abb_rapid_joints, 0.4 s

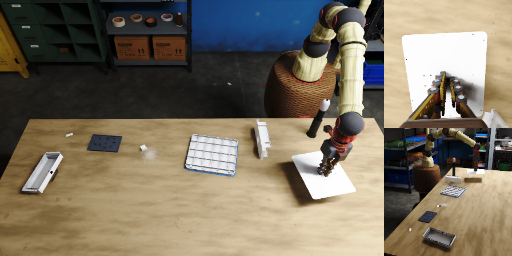R joints 10 22 37 58 1 62 -21, 712 -116 880, 0 1 -100, 20 -98 0, 7. Torso joints 95. Base. Camera 1379 -646 1893, -66 0 -75, 0 100 0
MoveAbsJ [10.0,22.3,36.5,58.4,0.8,62.3,-21.5], vmax, fine, tool0;
g_MoveTo 7.3;
Set_torso [95.0];
Set_base [0.0,0.0,0.0];

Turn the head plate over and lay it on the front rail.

MoveAbsJ [17.8,21.0,34.6,58.5,0.5,65.5,-42.9], vmax, fine, tool0;
g_MoveTo 0.1;
Set_base [0.0,-0.1,0.0];
